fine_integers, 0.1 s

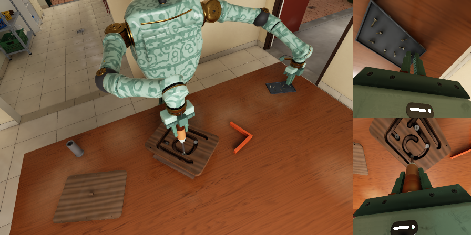R 585 -151 257, 0 0 -100, -11 99 0, 34. L 370 632 26, 0 0 -100, -17 99 0, 10. Base. Camera 1014 -264 840, -64 16 -75, 37 92 -11
58506,-15108,25661,-1686,31345,18,3401,37014,63216,2608,2634,-31293,-27,955,0,0,0

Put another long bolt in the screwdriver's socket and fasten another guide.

58464,-15059,25407,-1698,31338,9,2443,36962,63261,2051,2620,-31290,-15,978,0,-2,0
